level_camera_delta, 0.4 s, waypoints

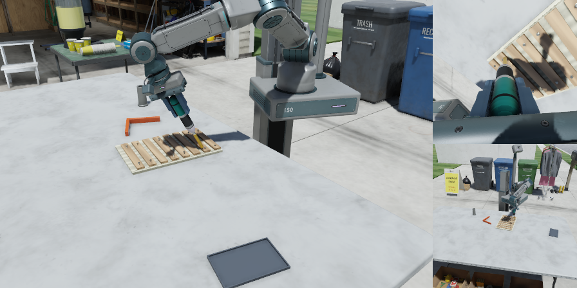R -110 392 1017, 39 90 21, -91 35 20, 30. Base. Camera 556, 0 44 90, 100 0 0

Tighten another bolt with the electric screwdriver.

R507476504484501530470 B500500500
